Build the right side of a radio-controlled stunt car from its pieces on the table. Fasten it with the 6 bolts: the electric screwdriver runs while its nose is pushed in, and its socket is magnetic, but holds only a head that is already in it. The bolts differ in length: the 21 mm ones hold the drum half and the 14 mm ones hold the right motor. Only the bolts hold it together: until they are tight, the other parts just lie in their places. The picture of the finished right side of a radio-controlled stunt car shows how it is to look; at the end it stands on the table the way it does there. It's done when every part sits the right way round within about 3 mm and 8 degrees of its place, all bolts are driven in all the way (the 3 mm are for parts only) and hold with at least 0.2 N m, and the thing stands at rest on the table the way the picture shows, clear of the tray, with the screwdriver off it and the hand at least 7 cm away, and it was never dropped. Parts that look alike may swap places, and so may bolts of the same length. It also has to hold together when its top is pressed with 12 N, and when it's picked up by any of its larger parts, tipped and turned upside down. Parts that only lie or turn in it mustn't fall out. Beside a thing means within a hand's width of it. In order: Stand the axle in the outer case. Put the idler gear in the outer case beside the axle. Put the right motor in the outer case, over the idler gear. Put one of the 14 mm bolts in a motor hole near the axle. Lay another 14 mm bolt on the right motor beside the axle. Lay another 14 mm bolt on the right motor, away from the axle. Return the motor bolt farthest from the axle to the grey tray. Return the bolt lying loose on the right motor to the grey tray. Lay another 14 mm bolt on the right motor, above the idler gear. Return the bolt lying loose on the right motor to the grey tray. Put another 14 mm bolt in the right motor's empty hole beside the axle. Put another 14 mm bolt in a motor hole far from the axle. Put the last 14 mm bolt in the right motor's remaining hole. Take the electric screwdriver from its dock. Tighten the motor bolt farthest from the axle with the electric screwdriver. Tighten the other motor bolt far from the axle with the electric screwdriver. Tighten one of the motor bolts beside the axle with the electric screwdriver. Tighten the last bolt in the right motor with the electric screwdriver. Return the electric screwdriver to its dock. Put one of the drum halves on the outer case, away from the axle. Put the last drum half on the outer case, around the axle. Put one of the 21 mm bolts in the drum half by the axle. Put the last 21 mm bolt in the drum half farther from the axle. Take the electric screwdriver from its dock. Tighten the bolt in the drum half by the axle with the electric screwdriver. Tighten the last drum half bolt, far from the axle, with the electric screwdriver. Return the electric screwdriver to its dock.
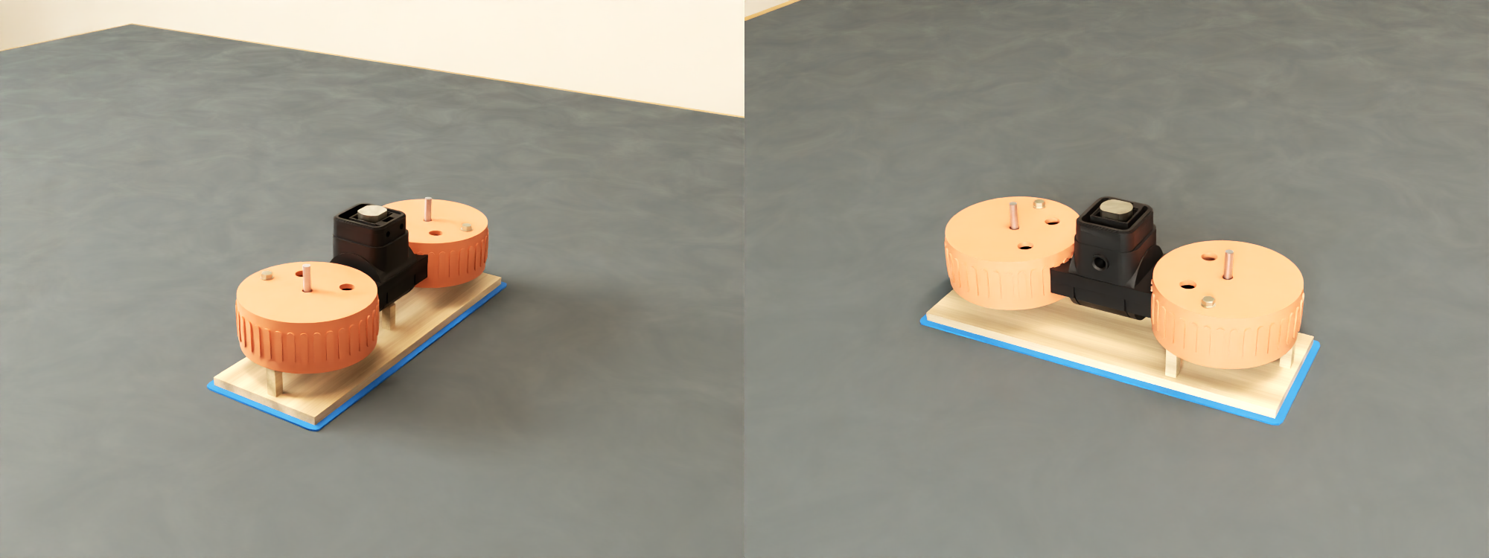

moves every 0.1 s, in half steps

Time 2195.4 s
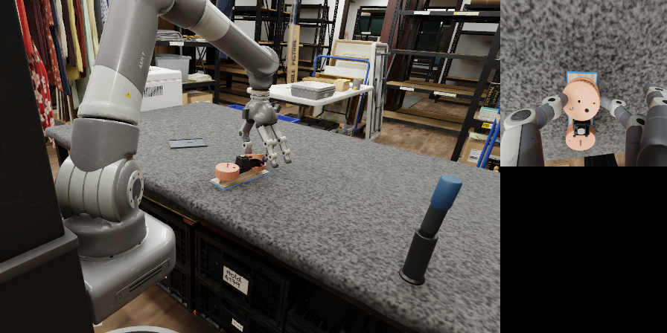C524 R509589487502600497567497426055t500460675i530609669m500538678r470609669e444484423

Rt500499500i500503498r500502499
Ri500503498m500495499r500503498
Ri500503498m500496499r500503497
Ri500503498r500504497
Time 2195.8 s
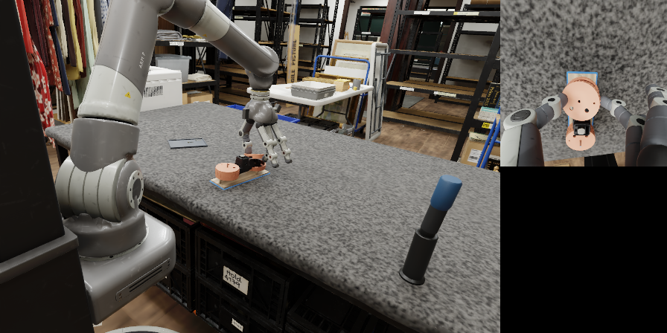C524 R509589487502600497567497426056t500459675i530612667m500538678r470612667e444484423

Rt500501500m500494499r500502499
Rt500502500i500498501m500492499r500498501
R497502501t500503500i500495503r500494504
Ri500494504r500494504
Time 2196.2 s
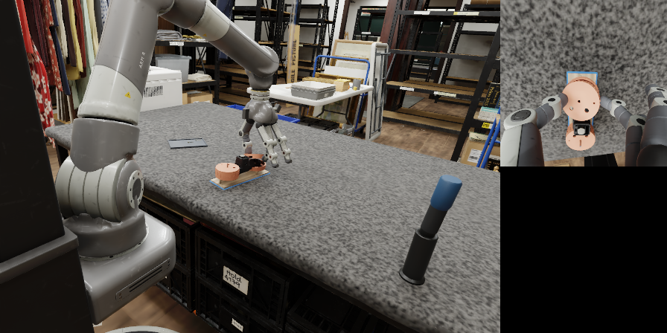C524 R509589486502600497567497426055t500460675i530610668m500538678r470610668e443484423

Rt500502500i500494504r500494504
Rt500500501i500497502m500495500r500497502
Rt500499500i500501499m500496500r500501499
Ri500505497r500505497
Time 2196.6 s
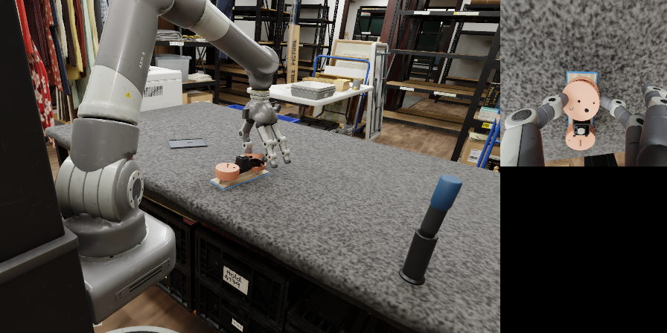C524 R509589486502600497567497426055t500460676i530607670m500538678r470607670e443484423

Rt500498500i500507496m500497500r500507495
Ri500507495r500507495
Ri500505496r500506495
Ri500505496m500497500r500506496
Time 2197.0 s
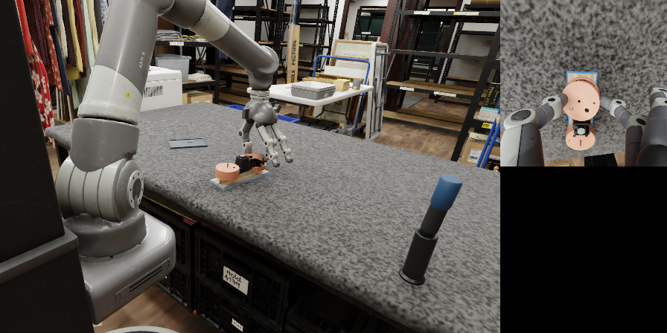C524 R509589486502600497567497426056t500459675i530615664m500539678r470615664e443484423

Ri500505496r500505497
Rr500503498
hold
Rr500501499
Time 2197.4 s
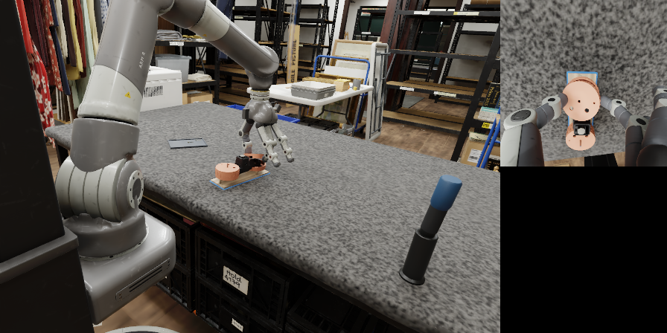C524 R509589486502600497567497426056t500459675i530619661m500539678r470617664e443484423

hold
Ri500499501
Rm500496499r500503497
Ri500498501
Ri500498501r500502498
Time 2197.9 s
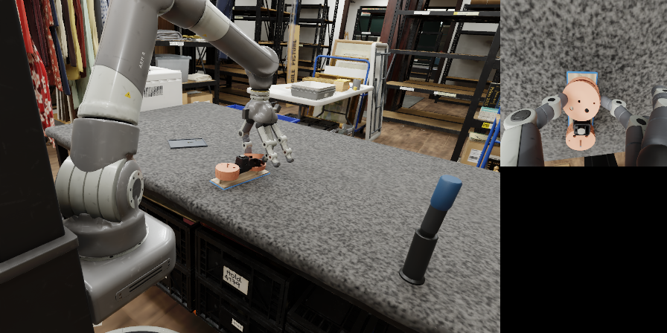C524 R509589486502600497567497426056t500459675i530617663m500539678r470616664e443484423

Rt500501500i500498501m500495499
Ri500497503m500494499r500503498
Ri500497503m500493499r500501499
Ri500495504m500494499
hold
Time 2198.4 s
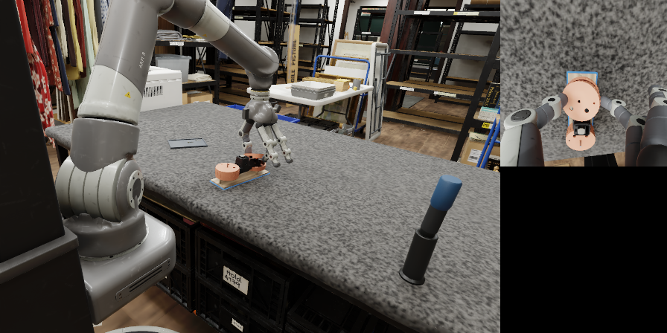C524 R509589486502600497567497426056t500459675i530614666m500538678r470617664e443484423

Rr500497502
Rm500495500
Rr500497502
Ri500501499
R500502500503500499500t500499500i500502499m500496499
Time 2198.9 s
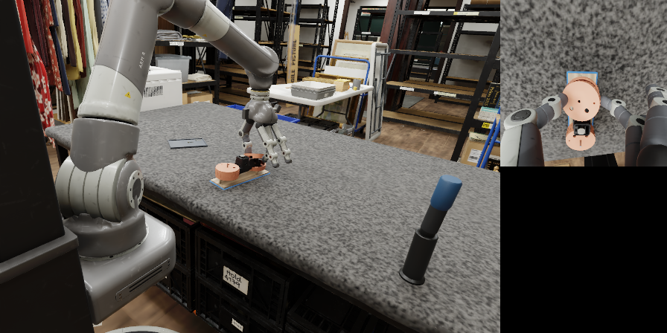C524 R509589486502600498567497426056t500459675i530612667m500539678r470613666e443484423

R498500499507500499500i500503498r500501499
R499498497513500501500i500503497m500499500r500503498
R503496495520500502500t500500501i500511491m500503500r500511491
R500500500500500500500
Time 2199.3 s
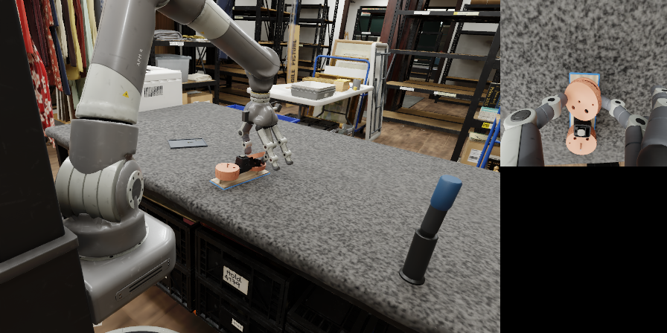C524 R509589486502600507567504426055t500459676i530620661m500537678r470620661e444481418

Rt500501500m500502500
hold
hold
hold
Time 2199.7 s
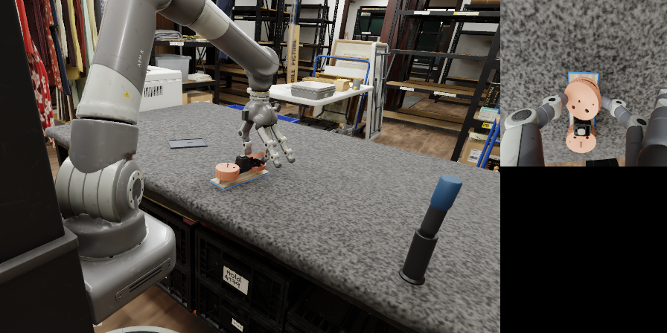C524 R509589486502600503567501426055t500460676i530624657m500539678r470624657e443482420

hold
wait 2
Rt500498500m500501500
Rt500496500m500503500
hold
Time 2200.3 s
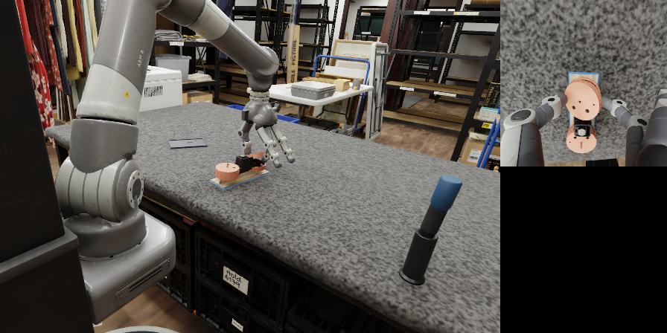C524 R509589487502600503567501426059t500458676i530624657m500540678r470624657e443482420

hold
hold
Rt500491500m500509500
hold
hold
